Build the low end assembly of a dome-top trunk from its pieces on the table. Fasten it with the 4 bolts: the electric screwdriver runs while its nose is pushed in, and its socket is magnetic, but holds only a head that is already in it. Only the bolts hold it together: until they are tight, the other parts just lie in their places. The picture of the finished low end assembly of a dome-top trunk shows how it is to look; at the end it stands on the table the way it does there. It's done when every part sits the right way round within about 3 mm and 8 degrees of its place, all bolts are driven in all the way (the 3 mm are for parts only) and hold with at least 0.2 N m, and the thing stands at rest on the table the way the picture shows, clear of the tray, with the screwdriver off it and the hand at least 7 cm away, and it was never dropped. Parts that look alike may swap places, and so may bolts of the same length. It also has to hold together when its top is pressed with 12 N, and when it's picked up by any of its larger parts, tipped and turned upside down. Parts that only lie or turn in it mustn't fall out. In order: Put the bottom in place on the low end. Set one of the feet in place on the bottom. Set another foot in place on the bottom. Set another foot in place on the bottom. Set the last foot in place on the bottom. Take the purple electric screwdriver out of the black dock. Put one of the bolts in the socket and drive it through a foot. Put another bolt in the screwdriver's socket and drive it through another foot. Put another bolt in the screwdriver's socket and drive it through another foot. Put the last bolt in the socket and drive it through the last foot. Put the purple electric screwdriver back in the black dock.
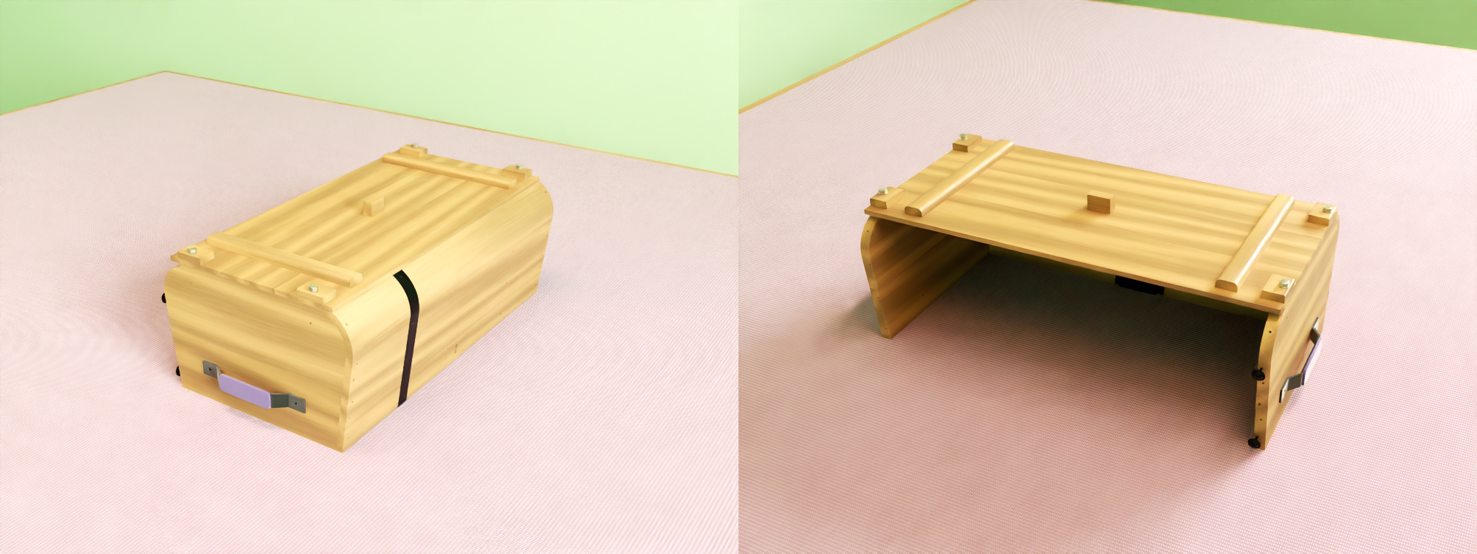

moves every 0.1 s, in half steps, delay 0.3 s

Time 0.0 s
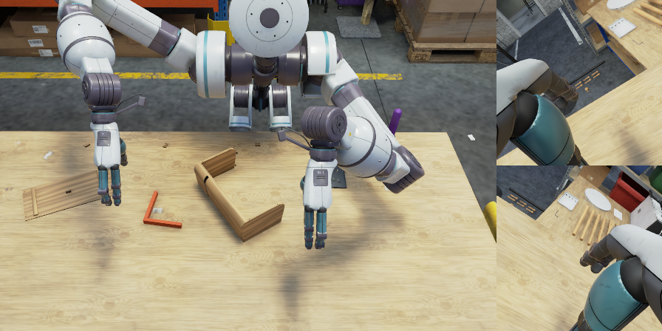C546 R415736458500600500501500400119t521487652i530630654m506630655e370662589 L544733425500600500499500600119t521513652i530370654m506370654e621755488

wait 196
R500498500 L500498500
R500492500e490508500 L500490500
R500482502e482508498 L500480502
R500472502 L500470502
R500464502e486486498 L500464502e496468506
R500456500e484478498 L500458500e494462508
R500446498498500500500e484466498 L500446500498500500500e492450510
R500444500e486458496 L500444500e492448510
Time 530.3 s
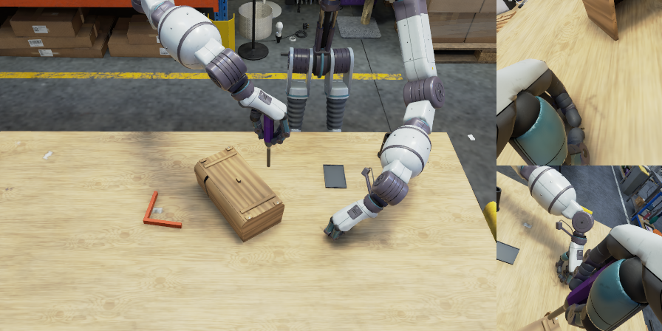C546 R520727495500600500597500475019t522537653i533577654m509577654e427662587 L582817473494599514586498552000t524452633i527431635m509445593e661750575

Lt500499499i500502499m500501497
Lm500501496
hold
Lm500500497
hold
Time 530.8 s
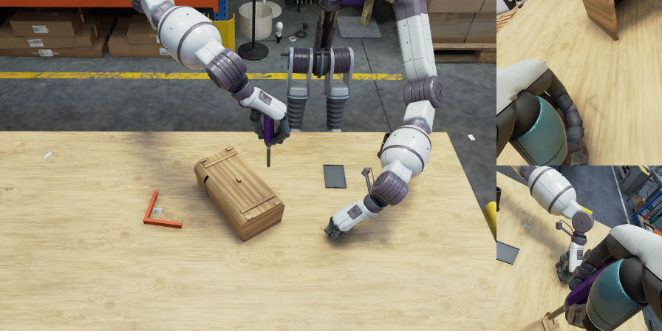C546 R520727495500600500597500475019t522537653i533577654m509577654e427662587 L582817473494599514586498552000t524451633i528434635m509446590e661750575

L502500502
L502490502m500500499
R500498500 L502476502
L500458500
L500452502
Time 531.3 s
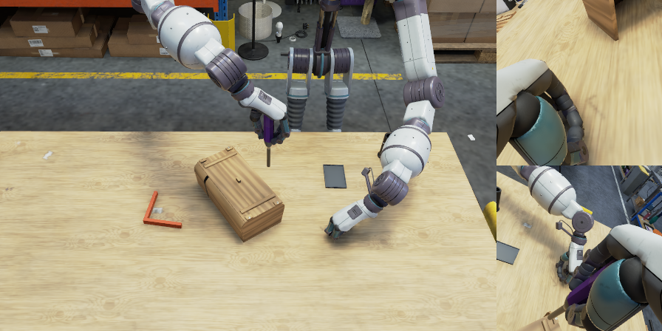C546 R520727495500600500597500475019t522537653i533577654m509577654e427662587 L582817473494599514586498552000t524451633i528434635m509446587e661750575

L500456502
L500466500
L500480500
hold
L500500500
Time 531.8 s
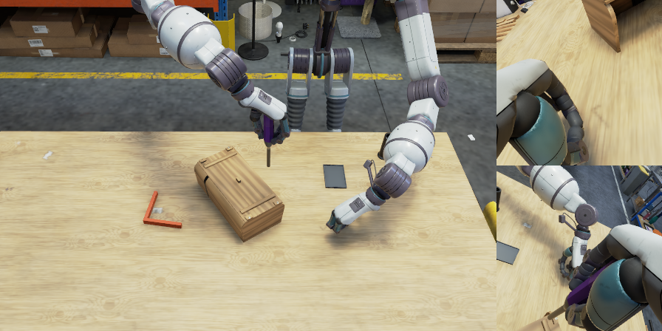C546 R520726495500600500597500475019t522537653i533577654m509577654e427662587 L582807474494599514586498552000t524451633i528434635m509446587e664748574

hold
hold
hold
hold
hold
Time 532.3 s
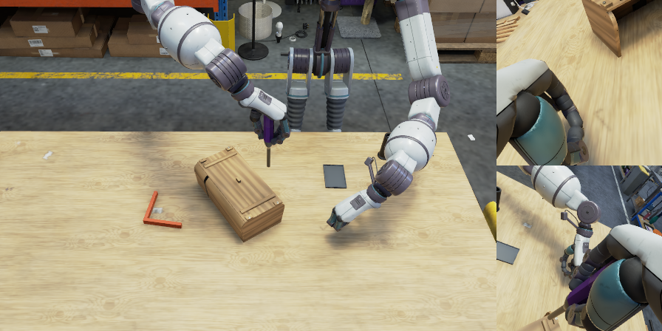C546 R520727495500600500597500475019t522537653i533577654m509577654e427662587 L582805473494599514586498552000t524451633i528434635m509446587e665748574

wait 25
Rt500515496
hold
Ri499492498
hold
hold
hold
Rt501515496
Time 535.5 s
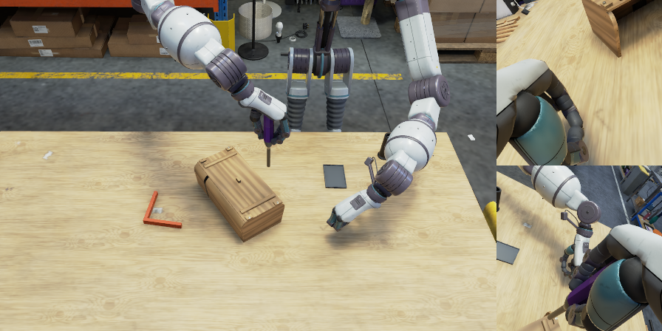C546 R520727495500600500597500475019t522537653i533577655m509578654e427662587 L582805473494599514586498552000t524451633i528434635m509446587e665748574

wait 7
Ri498492497
L500498500498500498500
L500490502492500498500
L498482508486502496500
L498476524478502492500
L495472538470502491500
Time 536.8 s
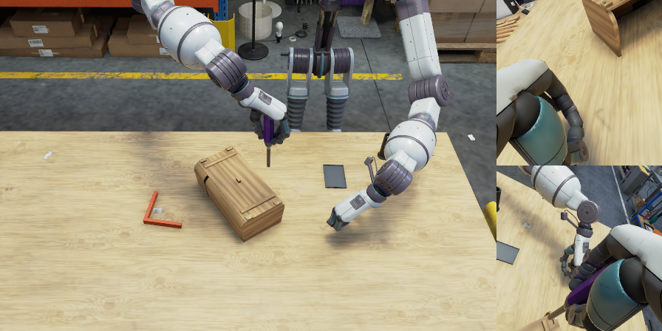C546 R520727495500600500597500475019t522537653i533577654m509577654e427662587 L582804473495599511586499552000t524451633i528434635m509446587e665748574

L493472548466504491500
L491468550464506489500
Rt502515496 L491470552462504489500
R504498502500498500500 L489472552462504489500
R512496510500494502500 L491472552464504489500
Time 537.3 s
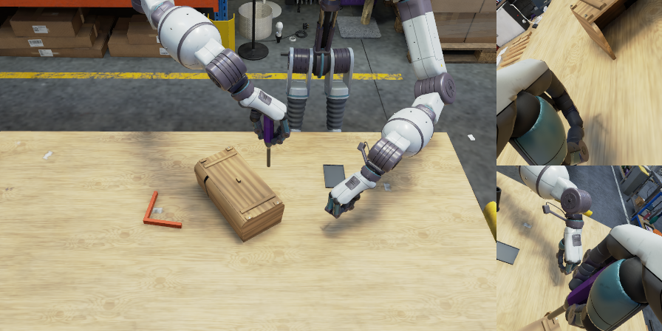C546 R520726495500600500597500475019t522537653i533577654m509577654e427662587 L581797481503599486587505549000t524451633i528434635m509446587e676753585

R526492517500486502500e508492488 L491470550464504489500
R545490527500478502500t501515496 L493472552464504489500
R559490535500472500500 L493474552462504489500
R569490539500468500500 L493474550462504489500
R575492541502464502500e529496457 L493474550462504487500
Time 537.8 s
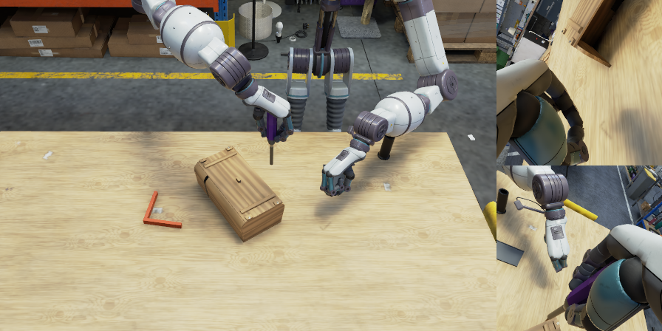C546 R524726498499600500599501484019t522537653i533577654m509577654e428661585 L579789493511588454590511543000t524451633i528434635m509446587e682759600

R579494542502462502500 L493472550462504487500
R577496540500462502500 L491474550462504487500
R575498543500464500500e539500455 L491474550462504489500
R573500543500464500500t500515496 L493476552462504489500
R575502543500464500500 L495474550462504487500
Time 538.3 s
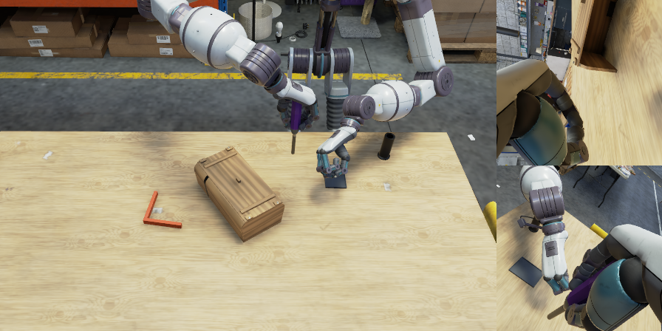C546 R543724509498600499599502516019t522537653i533577654m509577654e436661575 L577780505517566427593515535000t524451633i528434635m509446587e684766617

R577508542502464502500e551504447 L495478550462504487500
R575510541502464502500 L493476548462504489500
R571510539500464502500e555502449 L493480546462504489500
R565514537500468500500 L491482542464504489500
R553512531500474500500 L493484536470502491500
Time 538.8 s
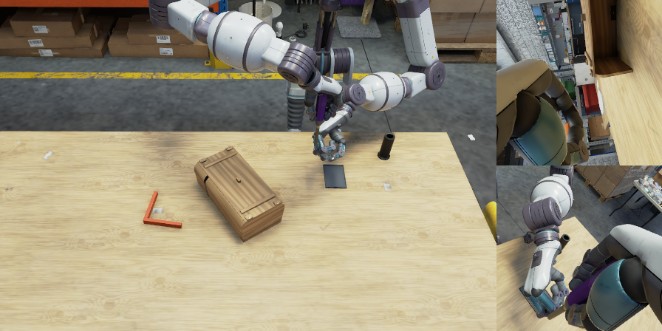C546 R563726519498600499588503547019t522537653i533577654m509577654e448662562 L575772517519536409595516526000t524451633i528434635m509446587e683771637

R538508521500482500500 L494488524478502492500
R524506514502488500500e524500484 L496496514486502494500
L500500504
R504500502 L500500500498500500500
L500502500
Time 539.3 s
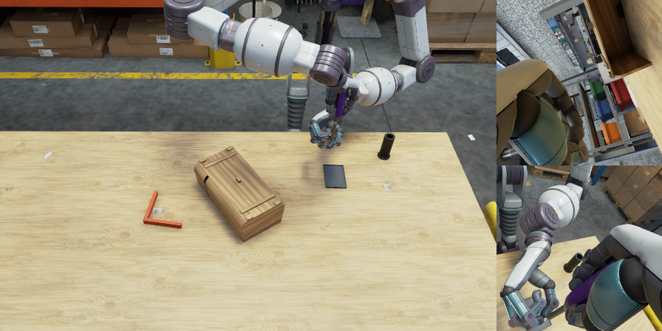C546 R575729527497600498576503565019t522537653i533577654m509577654e459664553 L574767525518512402597514520000t524451633i528434635m509446587e679773652

hold
hold
hold
hold
hold
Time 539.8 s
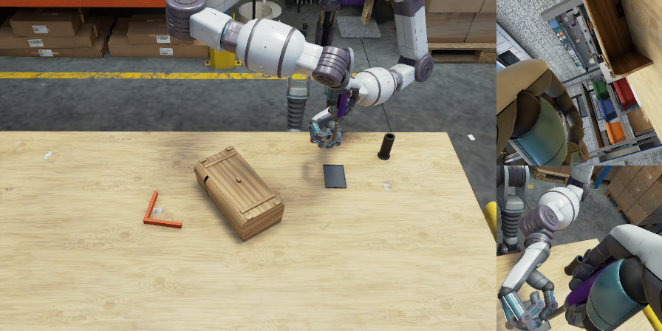C546 R576729527498600499576503565019t522537653i533577654m509577654e459664553 L574767525518512402597514520000t524451633i528434635m509446587e679773653

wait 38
Ri499492498
hold
hold
hold
hold
Rt501515496
hold
hold
hold
hold
hold
hold
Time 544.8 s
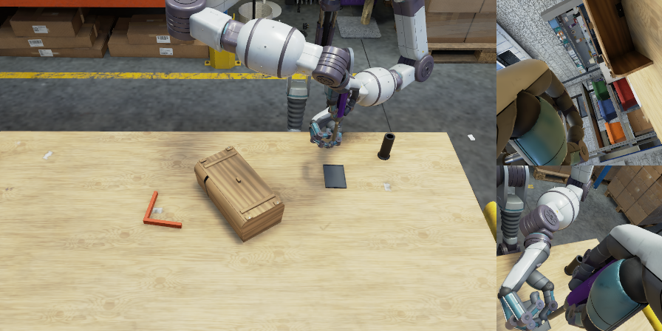C546 R576729527498600499576503565019t522537653i533577655m509577654e459664553 L574767525518512402597514520000t524451633i528434635m509446587e679773653

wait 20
R498498500
R494500498
R492504498
R490506498
R492506498
R494506500
R498506502 L500498500
R500506502
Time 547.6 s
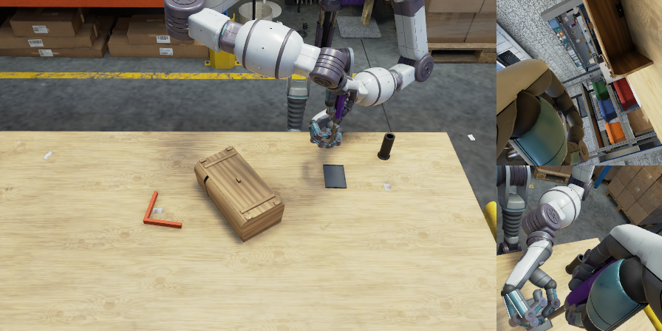C546 R574730526498600499576503565019t522537653i533577655m509577654e458664554 L574767525518512402597514520000t524451633i528434635m509446587e679773653

R500506502
Rt502515496
R500504500
R500502500
R498504500t501515496
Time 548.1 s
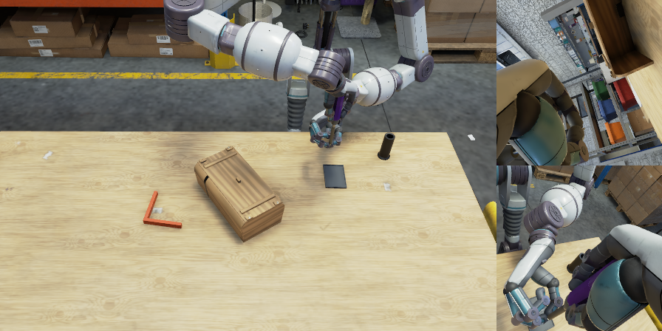C546 R573732527498600499576503565019t522537653i533577655m509577654e458666554 L574767525518512402597514520000t524451633i528434635m509446587e679773653

R498504500
hold
hold
hold
hold
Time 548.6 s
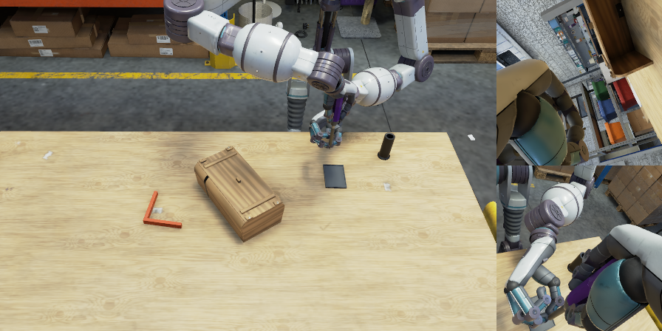C546 R573733526498600499576503565019t523537653i533577655m509577654e458666554 L574767525518512402597514520000t524451633i528434635m509446587e679773653

hold
Rt500514496m500493497 Lt500498499
R500502502t500512497i499494498m500494498 Lt501496498i501503498m500500498
R500504502t500511497m500495498 Lm500500496
R500506500t500510497i499495498
R500506500t500509498 Lm500500496
R500506500i499496499m500496499 Lm500500497
R500508500t500509498 Lm500499497
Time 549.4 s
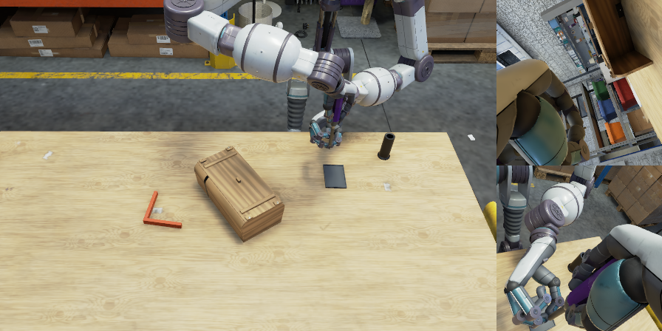C546 R573734526498600499576503565020t522537653i533576654m509577654e458666554 L574767525518512402597514520000t525450633i528435635m509446583e679774653

R500508500 Lm500499498
R500508502t500508498 Lt499496499m500499498
R500508502
Rt501508498i499497499 Lt498496498
hold
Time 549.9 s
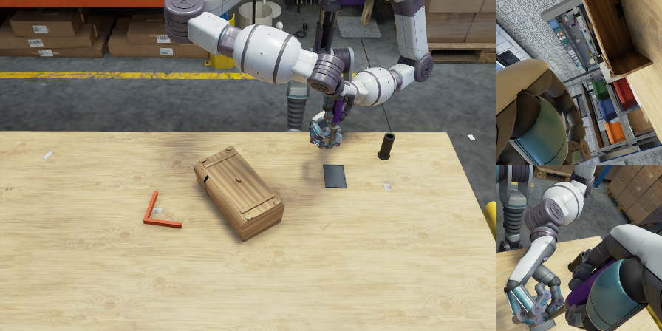C546 R573735526498600499576503565020t521536653i533576654m509577654e458667554 L574767525518512402597514520000t526450633i528435635m509445579e679774653

Lt498498498m500500501
Lt499497498m500500502
R500504500
R500500500 Li500501500
R500494500e502490498 Lm500500501
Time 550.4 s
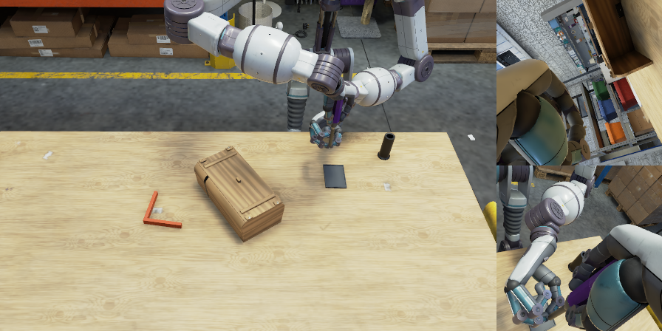C546 R573735527498600499576503565020t521536653i533577654m509577654e458667554 L574767525518512402597514520000t526450633i529436634m509445580e679774653

R500490502
R500488502
Lm500500501
hold
Rt501508498m500496498
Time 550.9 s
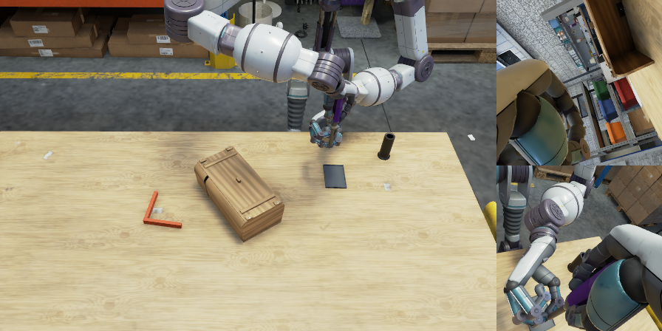C546 R573734527498600499576503565020t522536653i533577654m509578655e458666554 L574767525518512402597514520000t525450633i528436634m509444581e679774653

hold
R500496500
hold
hold
hold
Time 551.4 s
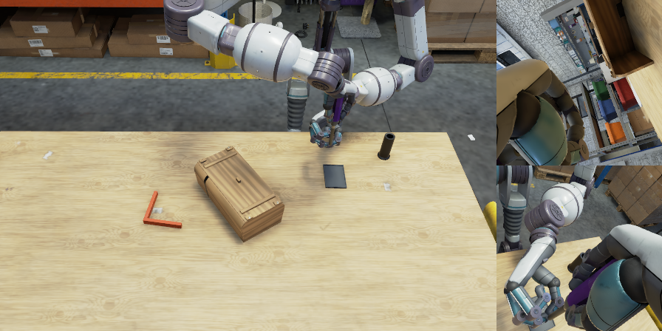C546 R573733527498600499576503565020t522536653i533577654m509578654e458666554 L574767525518512402597514520000t524450633i528436634m509444582e679774653

Lt501498499i500500501m500501501
hold
Lm500501502
Lm500500502
Lm500500502
R500494500t501512498i499495499m500495498
R500484500t501516496i499492498m500493497 Lm500500501
R500476500t501516496m500492497 Lm500500501
R502470502
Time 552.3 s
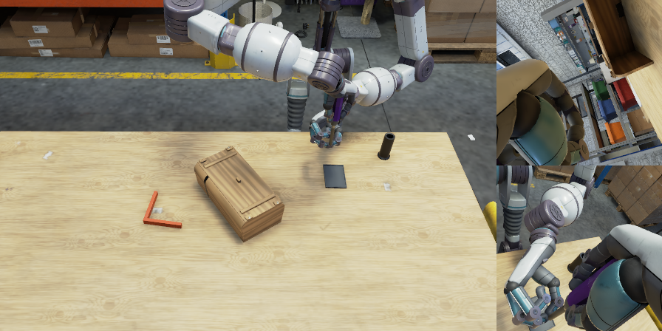C546 R573733527498600499576503565020t522537653i533577655m509578654e458665554 L574767525518512402597514520000t525450633i528435635m509446585e679774653

R504472502 Lt500499499i500501499m500500501
R508476500
R508484500
R504490500
hold
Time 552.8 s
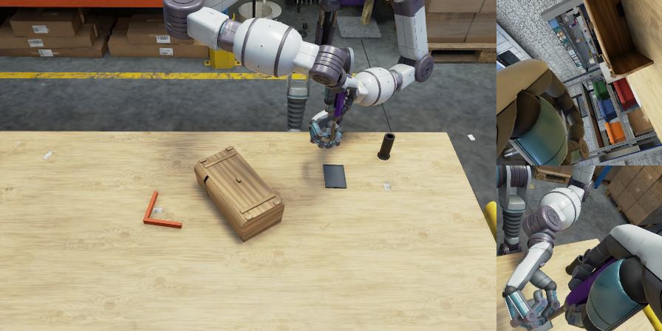C546 R574727527498600498576503565019t522537654i534577655m509577654e458663554 L574767525518512402597514520000t525449632i528435635m509446586e679774653

Lt500499500
hold
hold
hold
hold
hold
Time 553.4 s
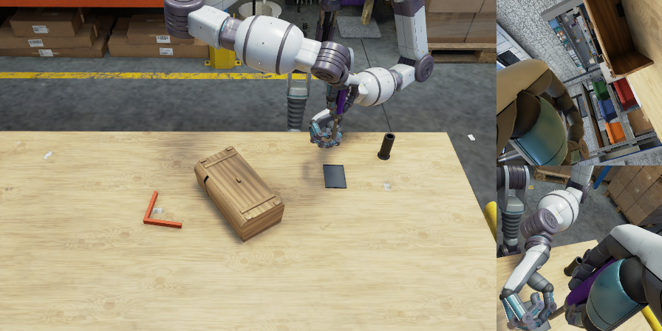C546 R575726527498600499576503565019t522537654i534577655m509577654e458663554 L574767525518512402597514520000t525449632i528435635m509446586e679774653

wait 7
Rt502516496
hold
hold
hold
hold
hold
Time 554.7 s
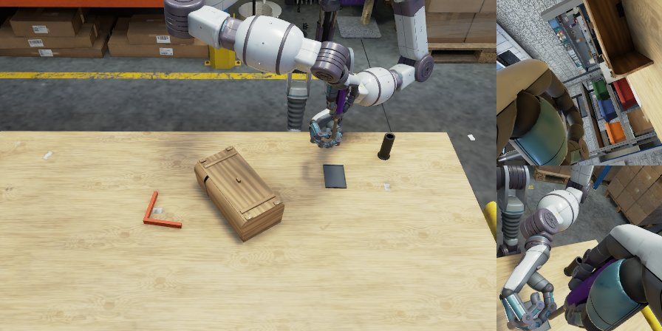C546 R574726527498600499576503565019t523537654i534577655m509577654e458663554 L574767525518512402597514520000t525449632i528435635m509446586e679774653

Rt501516495
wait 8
Rt500515496
hold
hold
hold
hold
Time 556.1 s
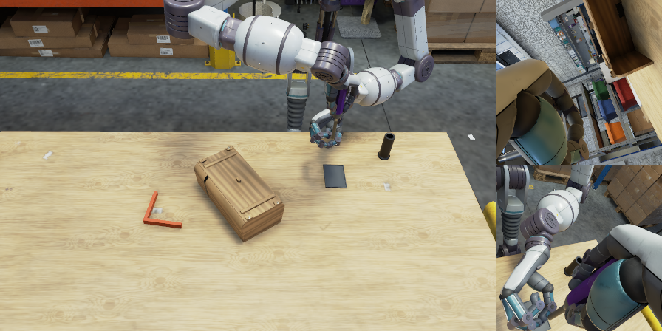C546 R574726527498600499576503565019t522537653i534577655m509577654e458663554 L574767525518512402597514520000t525449632i528435635m509446586e679774653

hold
hold
hold
Ri498492497
hold
Rt501516496
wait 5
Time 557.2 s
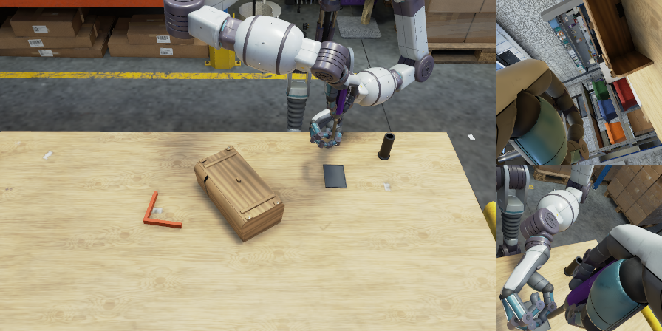C546 R574726527498600499576503565019t522537654i533577654m509577654e458663554 L574767525518512402597514520000t525449632i528435635m509446586e679774653

hold
hold
hold
hold
hold
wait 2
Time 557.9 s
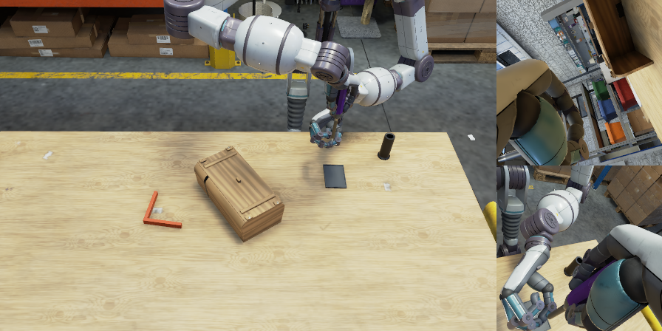C546 R574726527498600499576503565019t522537654i533577654m509577654e458663554 L574767525518512402597514520000t525449632i528435635m509446586e679774653

hold
R494494500500502500500e494490504 L500500508t500501500i500500499m500500501
R482488500500506500500 L498500516t499504501i499496500m500500504
R460488501500514500500 L495496526t500507501i499493500m500500506
R434496503500524500500 L493494534m500501504
R410500504500530500500e419496572 L493494534t500504500m500500503
R398498504500534500500 L495496528
R396498504500536500500e416494592 L496498514i500499500
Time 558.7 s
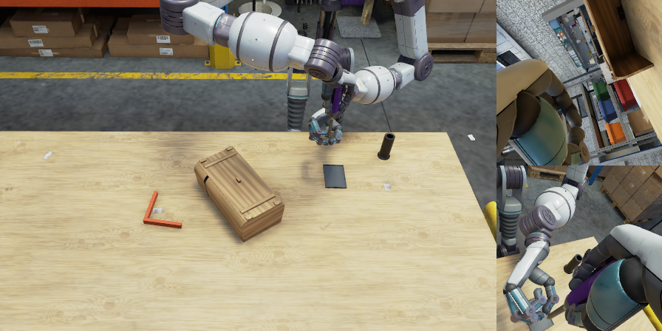C546 R567725527497600499582503557019t522537654i533577654m509577654e451662560 L573767530518512402597514520000t524455633i527429635m509446592e679773657

R398502502500536500500
R398506500500536500500
R396510500502536500500e434502599 L502500500
R396512500502536500500 L500500502
R396510498500536500500
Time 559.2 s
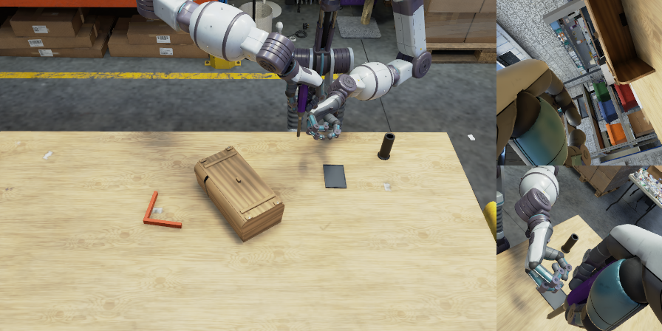C546 R540726527497600500596503528019t522537654i533577654m509577654e430662583 L572766534518512402597514520000t524456633i527427635m509446593e678773660

R398514500500536502500
R400518502500536502500
R402520504500536502500
R402518504500536500500
R404520502500536500500
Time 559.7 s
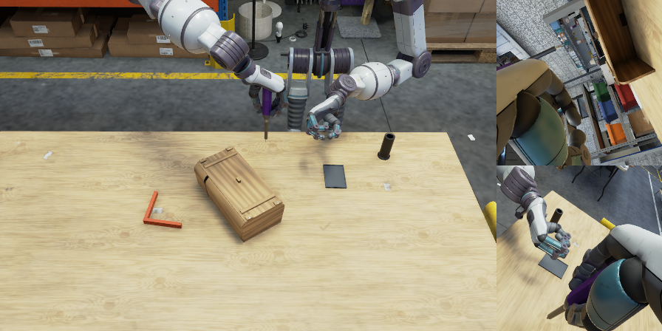C546 R514730528497600502600503496019t522537654i533577654m509577654e417663608 L572766534518512402597514520000t524456633i527427635m509446593e678773660

R404524502498536500500t500516496
R404526502498536502500
R400526500500536502500
R402528498500536500500i499492498
R404528500500536500500
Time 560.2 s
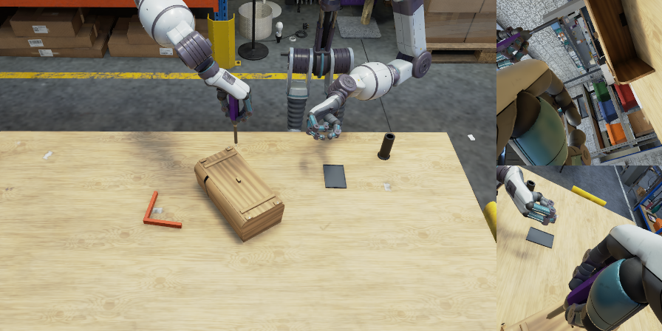C546 R488736528498600502593503464019t522537654i533577654m509577654e411664630 L572766534518512402597514520000t524456633i527427635m509446593e678773660

R420530502500530502500
R438530503500524502500
R466530501498514502500
R488528500
R500518498
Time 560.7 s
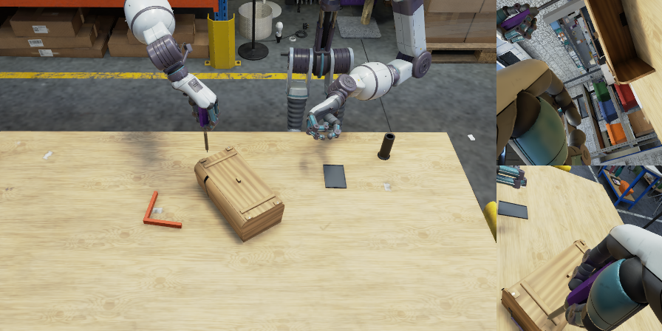C546 R466744528499600503579503439019t522537654i533577655m509578655e409663643 L572766534518512402597514520000t524456633i527427635m509446593e678773660

R502506498500500500500
hold
Rt502516496
hold
Rt502516495
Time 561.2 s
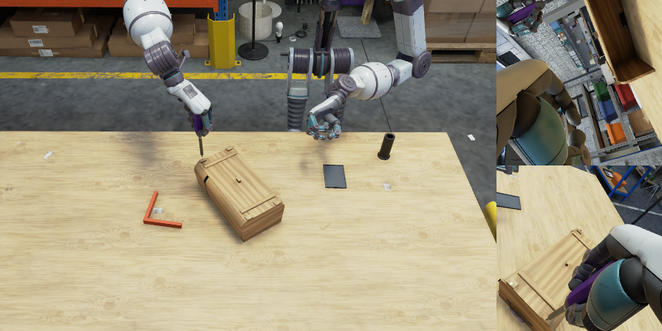C546 R464748528498600503578503437019t522537654i533577655m509578655e409664643 L572766534518512402597514520000t524456633i527427635m509446593e678773660

Rt501516495
hold
hold
hold
hold
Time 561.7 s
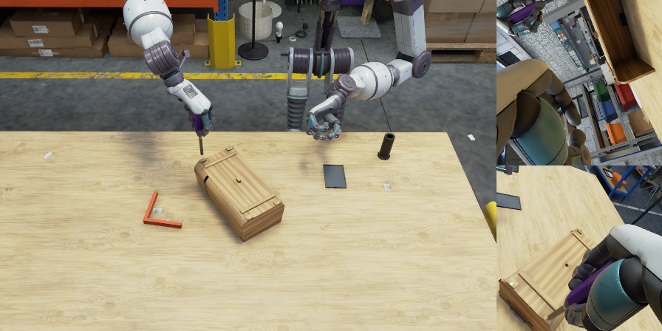C546 R464748528498600503578503437019t522538654i533577655m509578655e409664643 L572766534518512402597514520000t524456633i527427635m509446593e678773660

hold
hold
hold
hold
hold
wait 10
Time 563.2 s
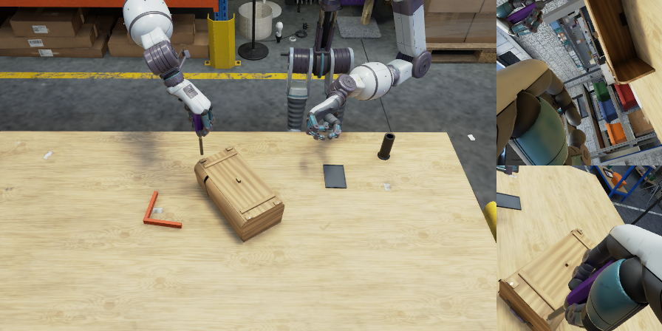C546 R464748528498600503578503437019t522538654i533577655m509578655e409664643 L572766534518512402597514520000t524456633i527427635m509446593e678773660

hold
hold
hold
hold
hold
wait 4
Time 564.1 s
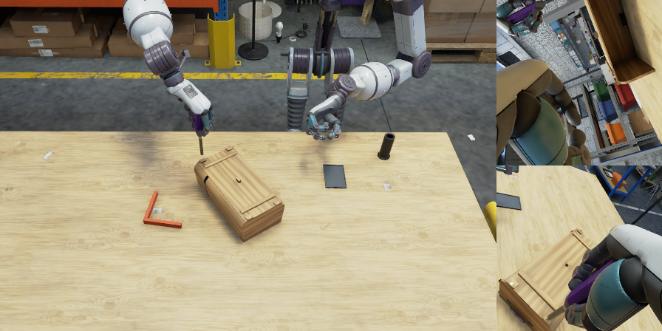C546 R464748528498600503578503437019t522538654i533577655m509578655e409664643 L572766534518512402597514520000t524456633i527427635m509446593e678773660

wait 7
R500500500
R500502500
R500504498
R500504498
R500504498
R500504500
hold
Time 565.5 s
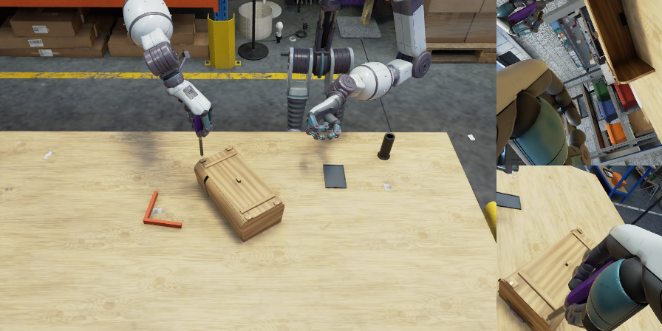C546 R464749528498600503578503437019t522538654i533577655m509578655e409664643 L572766534518512402597514520000t524456633i527427635m509446593e678773660

R498502500
hold
R500502500
R502502500
hold
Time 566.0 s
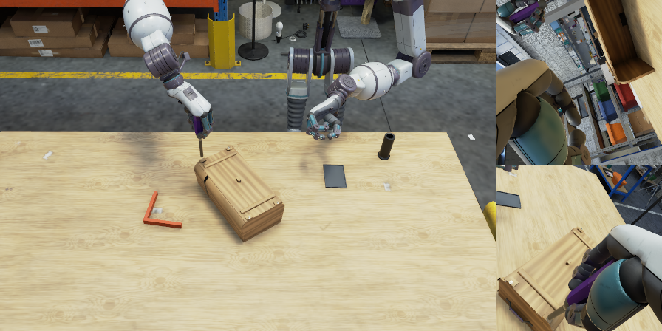C546 R464750528498600503578503437019t522538654i533577655m509578655e409664642 L572766534518512402597514520000t524456633i527427635m509446593e678773660

R500502500
R500504502
R500506502
R500504500
R500502500
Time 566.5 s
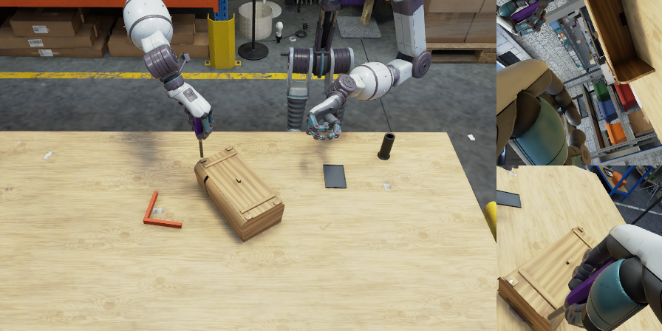C546 R464752528498600503578503437019t522538654i533577655m509578655e409664642 L572766534518512402597514520000t524456633i527427635m509446593e678773660

hold
hold
R500498500
hold
hold
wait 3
